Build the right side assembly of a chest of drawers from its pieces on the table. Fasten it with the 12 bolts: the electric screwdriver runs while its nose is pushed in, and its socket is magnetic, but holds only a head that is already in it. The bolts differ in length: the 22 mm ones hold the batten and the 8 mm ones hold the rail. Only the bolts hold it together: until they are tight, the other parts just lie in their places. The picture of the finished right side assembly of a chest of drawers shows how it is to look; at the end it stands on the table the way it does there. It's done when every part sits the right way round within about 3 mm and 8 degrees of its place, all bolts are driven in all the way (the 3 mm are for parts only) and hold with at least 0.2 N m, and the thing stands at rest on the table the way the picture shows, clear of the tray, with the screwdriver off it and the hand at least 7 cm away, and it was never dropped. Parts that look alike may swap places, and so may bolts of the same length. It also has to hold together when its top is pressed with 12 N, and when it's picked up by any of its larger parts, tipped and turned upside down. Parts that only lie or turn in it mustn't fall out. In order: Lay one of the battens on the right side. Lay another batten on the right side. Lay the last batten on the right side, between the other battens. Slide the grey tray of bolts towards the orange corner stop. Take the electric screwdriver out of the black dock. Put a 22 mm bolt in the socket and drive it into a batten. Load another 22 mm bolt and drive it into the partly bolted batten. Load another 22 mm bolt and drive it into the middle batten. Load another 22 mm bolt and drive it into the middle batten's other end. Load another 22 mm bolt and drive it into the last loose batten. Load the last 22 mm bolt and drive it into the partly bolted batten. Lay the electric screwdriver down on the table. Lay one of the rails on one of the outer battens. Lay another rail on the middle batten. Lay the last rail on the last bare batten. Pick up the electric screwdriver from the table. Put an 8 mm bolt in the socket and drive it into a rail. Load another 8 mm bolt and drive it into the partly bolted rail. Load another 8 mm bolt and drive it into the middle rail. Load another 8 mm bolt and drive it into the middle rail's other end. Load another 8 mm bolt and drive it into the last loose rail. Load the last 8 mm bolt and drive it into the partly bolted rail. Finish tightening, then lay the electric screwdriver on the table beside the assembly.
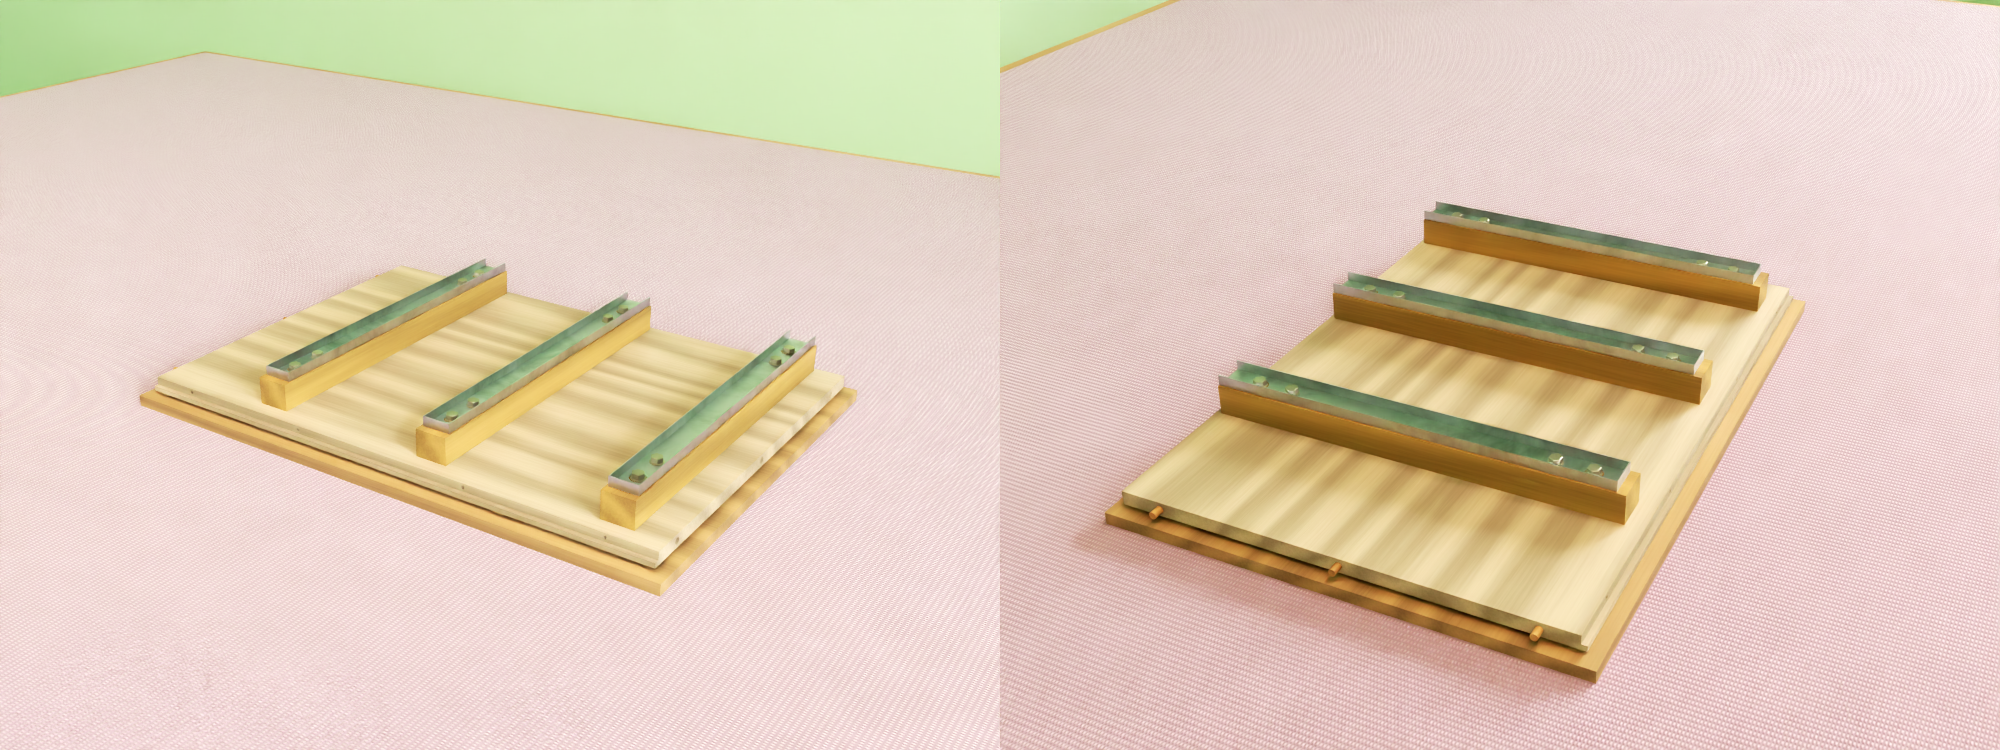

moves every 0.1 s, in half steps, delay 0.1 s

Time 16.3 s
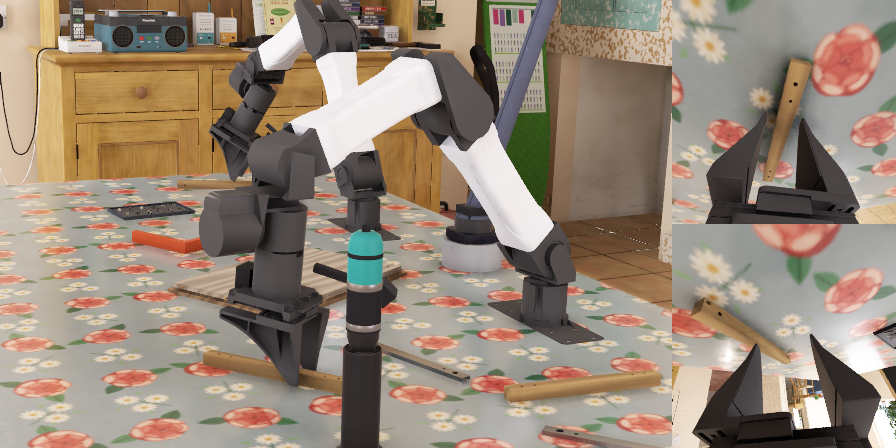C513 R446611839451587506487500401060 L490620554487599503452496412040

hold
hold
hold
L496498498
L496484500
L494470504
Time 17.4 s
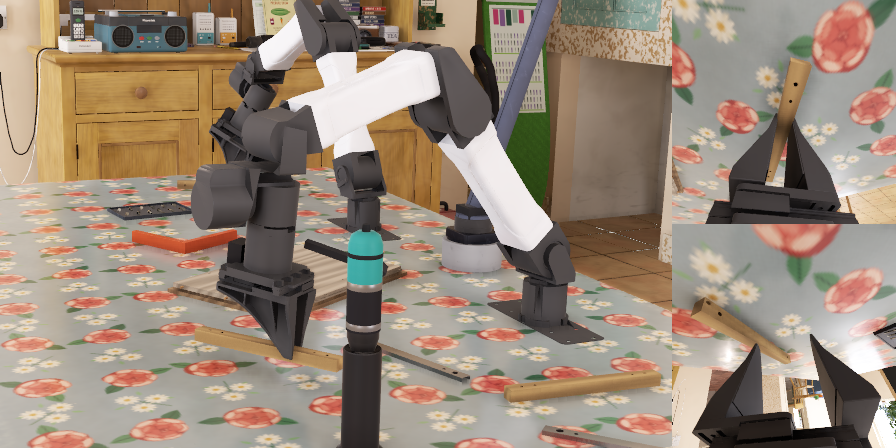C513 R446611839451587506487500401060 L485612558485599502450495414016

L456480623501500498500
L460488631501500498500
L466492631501498498500
L470492631500498500500
L473490630499496502500
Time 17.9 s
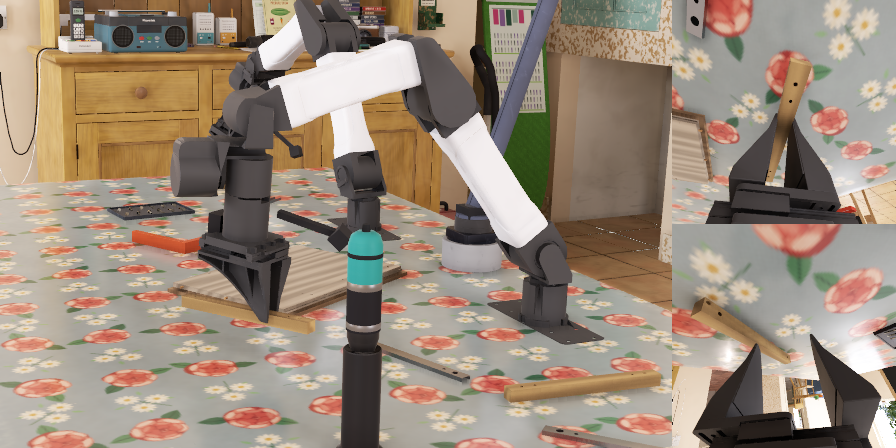C513 R446611839451587506487500401060 L477609582487599505445497417016

L477488631499496502500
L479490632501496503500
L483492632501496503500
L490494635501496503500
L499492634501496503500
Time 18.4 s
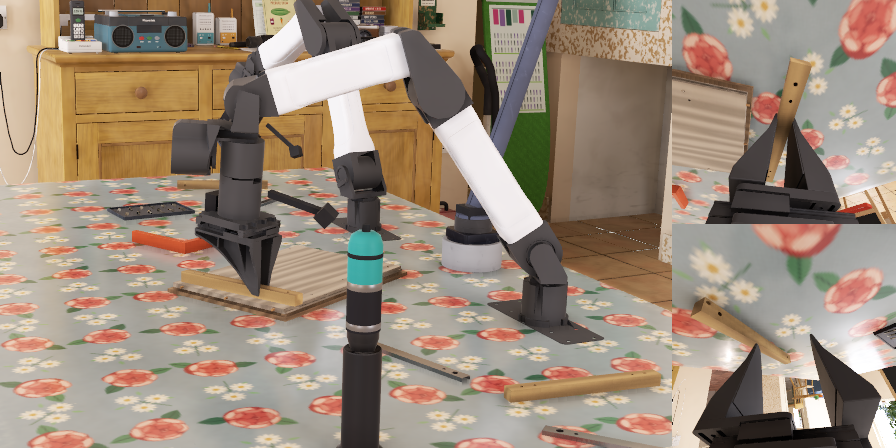C513 R446611839451587506487500401060 L473608608487599506442498419016

L505490632501496503500
L511490628501496503500
L515496619501496503500
L516504605502496501500
L517516583
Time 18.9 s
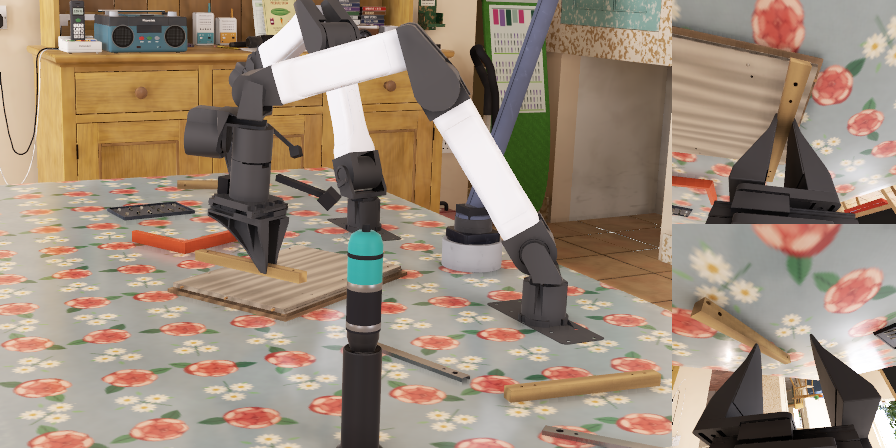C513 R446611839451587506487500401060 L475607634487599508439499421016

L511528555500494500500
L508534532
L500530515
L495524507
hold
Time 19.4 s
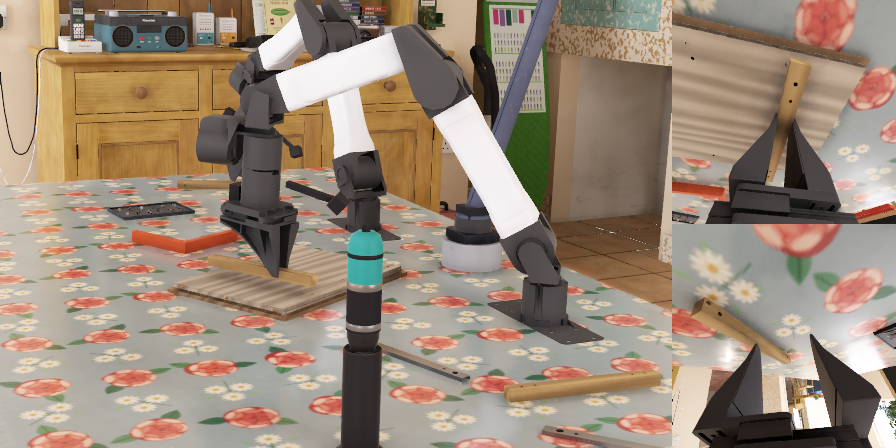C513 R446611839451587506487500401060 L479612643489599508439500421016

hold
hold
hold
L498504499
hold
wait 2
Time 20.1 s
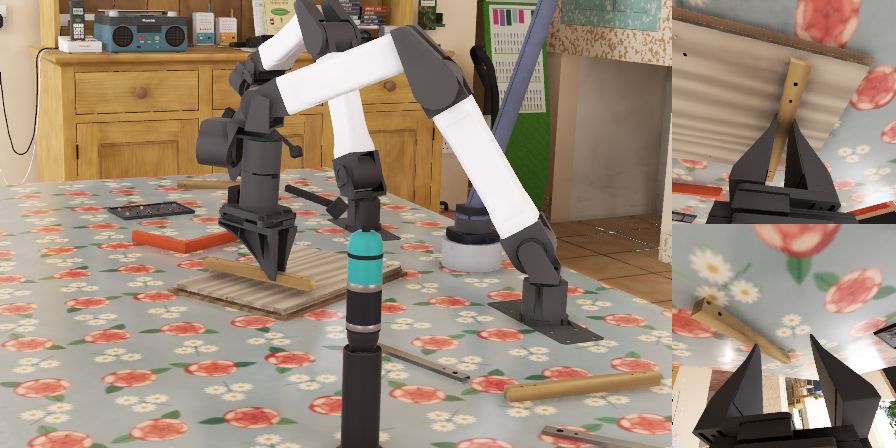C513 R446611839450587506487500401060 L478613644488599509440499420016

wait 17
L499504502
L499508506
L502512510
L502510510
L499506506
hold
hold
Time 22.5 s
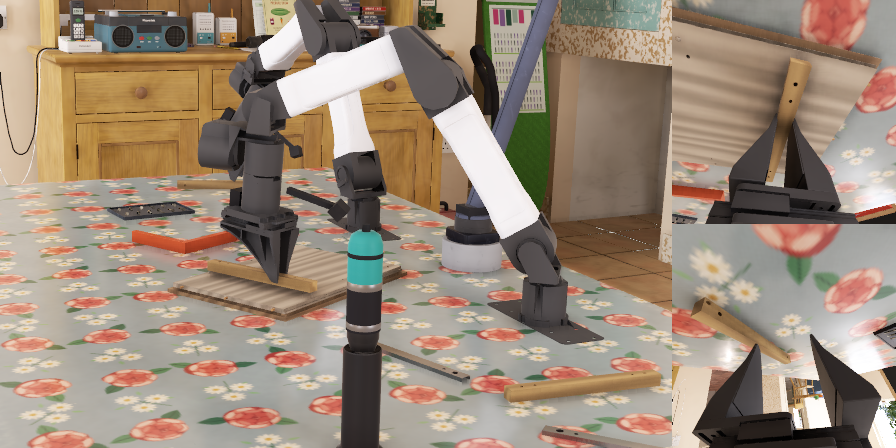C513 R446611839450587506487500401060 L478614645488599509440500420016

hold
hold
hold
hold
hold
hold
hold
hold
hold
hold
hold
hold
hold
hold
hold
hold
hold
hold
hold
hold
hold
L494502499
L494504499
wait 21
L494504499
L492508499
L494510499
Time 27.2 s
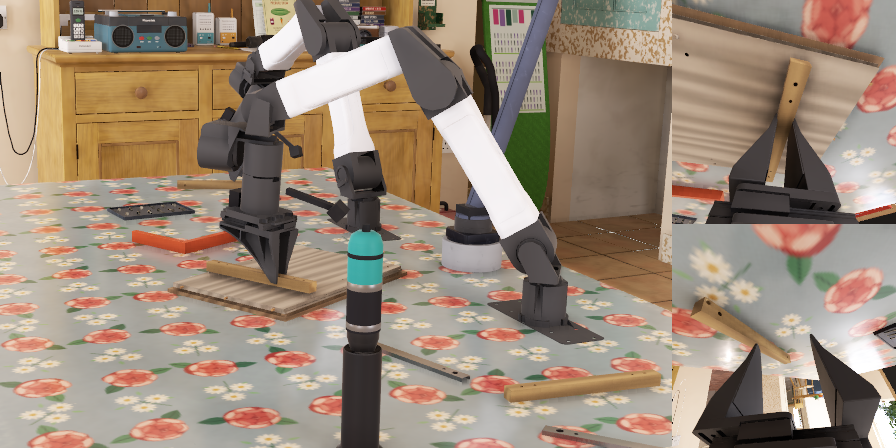C513 R446611839450587506487500401060 L478615645488599508440500420016

hold
L498508499
L503510497498498499500
hold
hold
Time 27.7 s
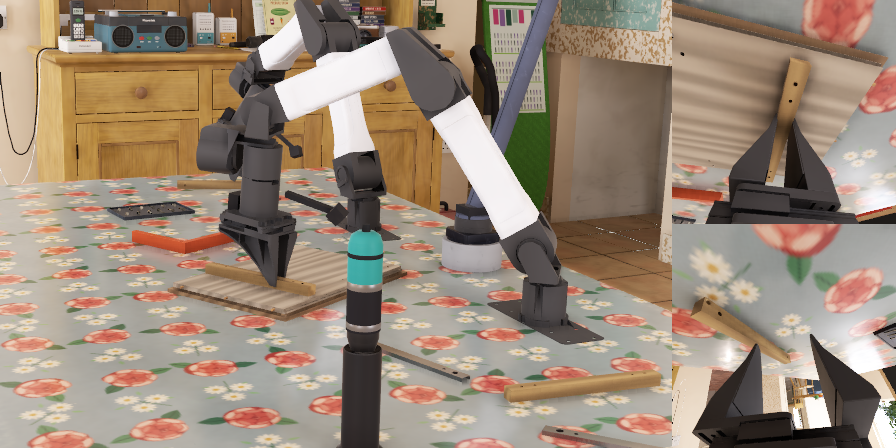C513 R446611839450587506487500401060 L478616645488599509440500420016

L499506497
L496504498
hold
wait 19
L496502498499498502516
hold
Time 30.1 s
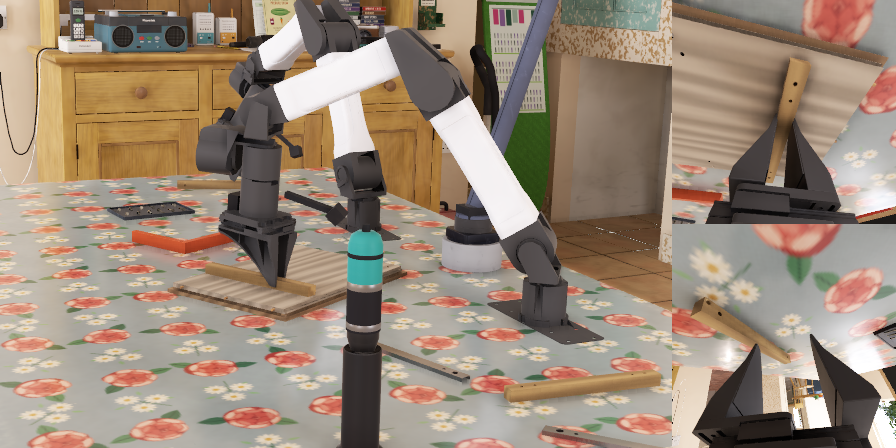C513 R446611839450587506487500401060 L478616645488599508440500420016

hold
hold
L498502499
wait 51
R498498504500498500503
R506502511501496494500
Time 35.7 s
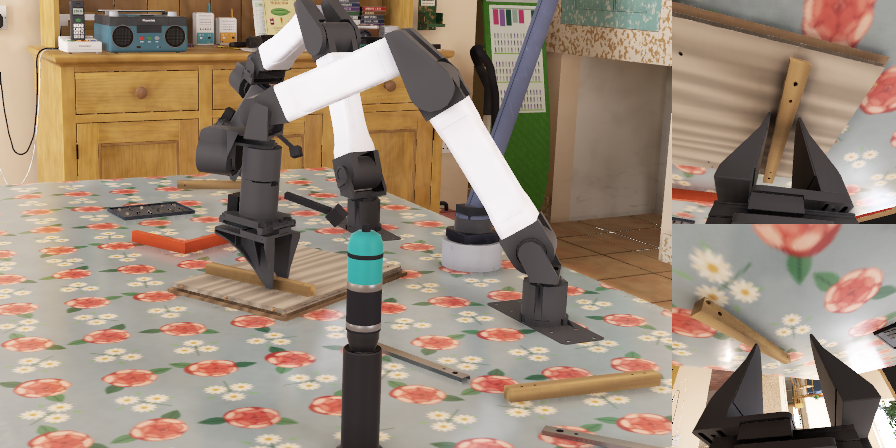C513 R446611839450587506487500401060 L478616645488599508440500420032

R513504521501492487492
R523508532501484477500
R535510541501476466493
R543508547500470459500
R551510543497466455496
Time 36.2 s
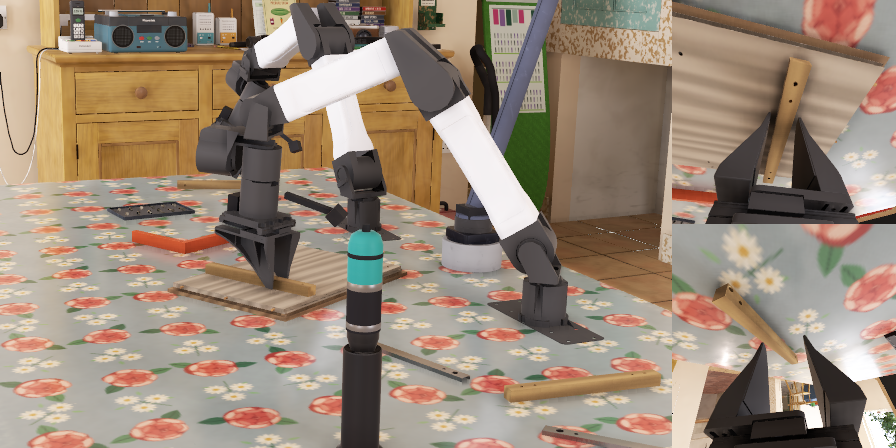C513 R447611846456590506493503400045 L478616645488599508440500420032

R557514535495464455500
R558520522494466458500
R550526510493472466500
R540532504493480475500
R529534499
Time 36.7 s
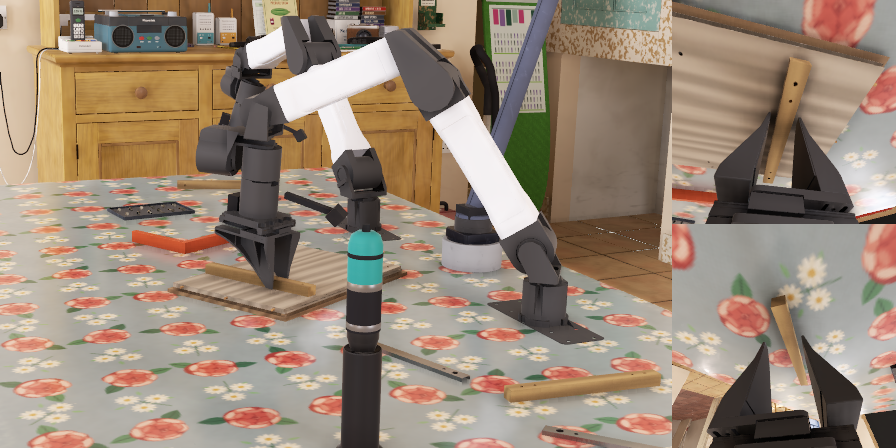C513 R453614854475597500511502401041 L478616645488599508440500420032

R520532500498492490503
R511524500
R506518502502496496496
hold
hold
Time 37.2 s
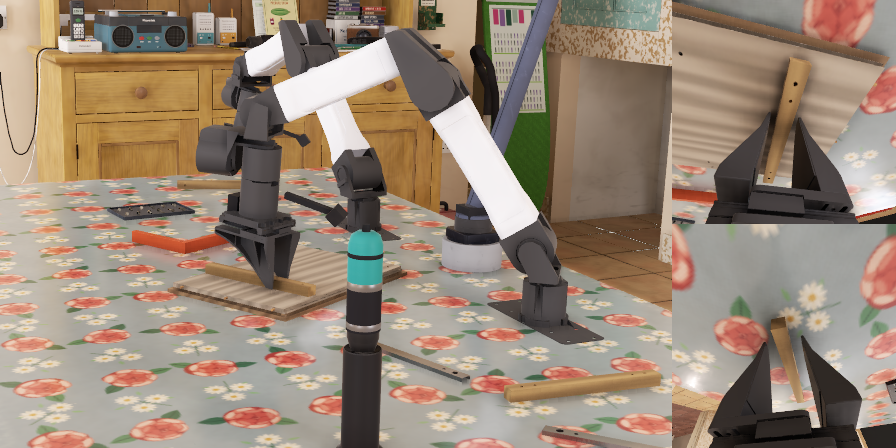C513 R456618853480598496515499401040 L478616645488599508440500420032

hold
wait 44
R500504504501498498460
hold
hold
hold
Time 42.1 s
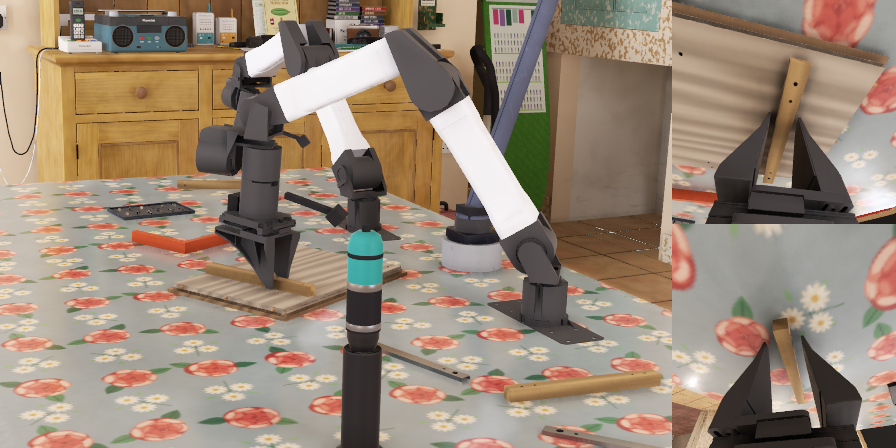C513 R455618853480598497515500401040 L478616645488599508440500420032

R504502502
hold
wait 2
R502498501
R501486498 L499496497
R498468495503496499500 L498492495
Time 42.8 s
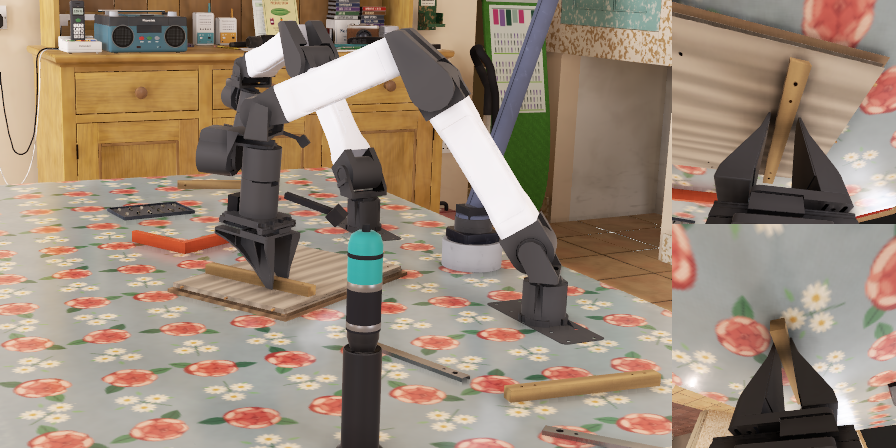C513 R455618853480598497515500401014 L478616645488599508440500420032

R493446486503494499500 L498488495
R487428475503490497500 L499484497
R476418453504482495500 L501480498
R471418429505474493500 L502478501500498500500
R470418402508466492500 L504476502
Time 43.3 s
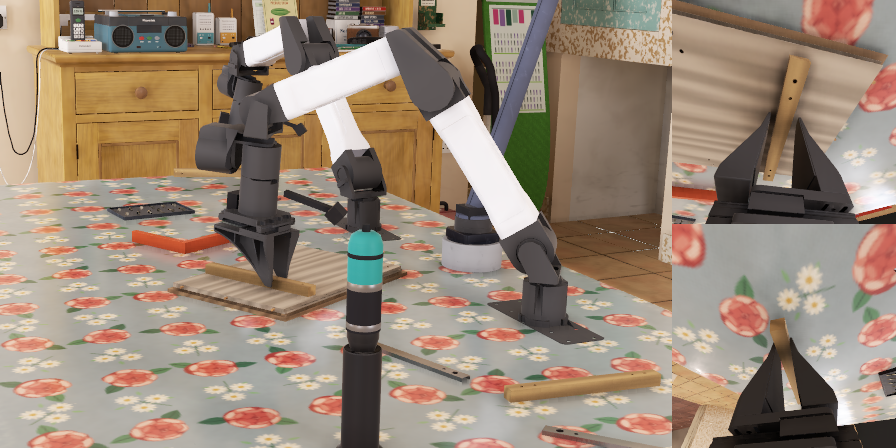C513 R452610851479598499519503402014 L477615645488599508440499420032

R470420387510460491500 L507474505503500499500
R476426379513458490500 L508470508
R480432378515456491500 L511466511503502497500
R488438375517456492500 L513466514505502498500
R496442377518454493500 L516468518506504496504
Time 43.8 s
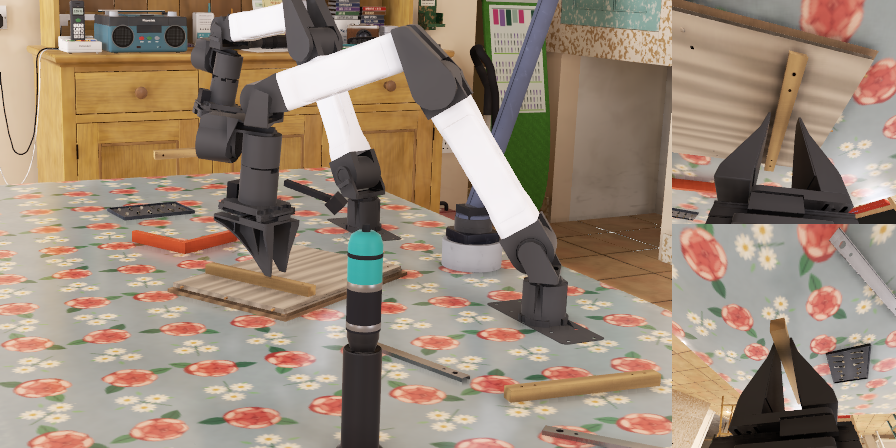C513 R444595831482598500541508409014 L477611646487599509440499420032

R503442375520454493500 L519468521508504497500
R509444378520452493500 L518470525509506495500
R519446384522452494500 L520470530510506496500
R529450391521450496500 L522472535513508495500
R542458396523450497500 L526472537515508495500
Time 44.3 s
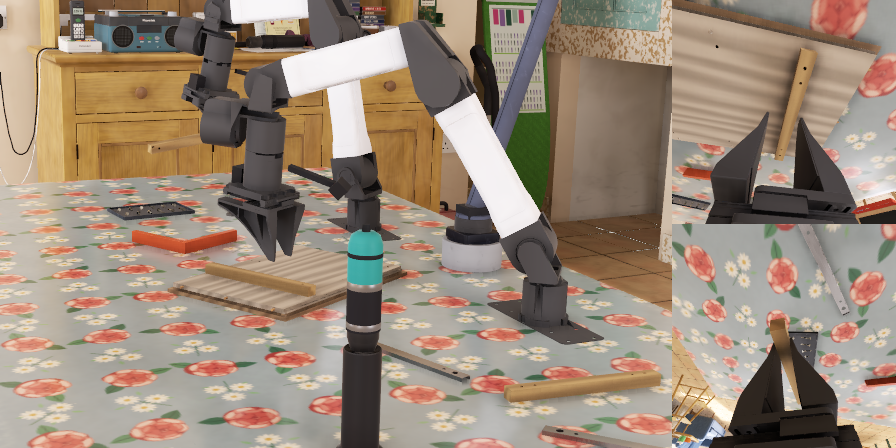C513 R442584805483598506567516427014 L479605649488598513437503422036

R551464400523450497500 L527472540515510495503
R558470405522450499500 L528474540516510494500
R560478410524452499500 L528476542516510494496
R550488413523454503500 L527476544518512494500
R538502410524458506500 L529476545518512494500
